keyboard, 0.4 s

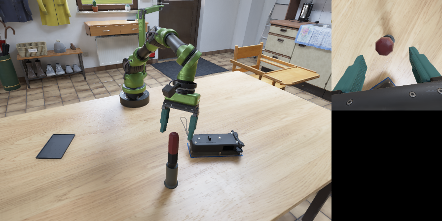R 45 379 508, -11 96 -27, -92 0 38, 76. Camera 584, 2 52 86, 100 -3 0

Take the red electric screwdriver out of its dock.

> a4 f22 s11 e8
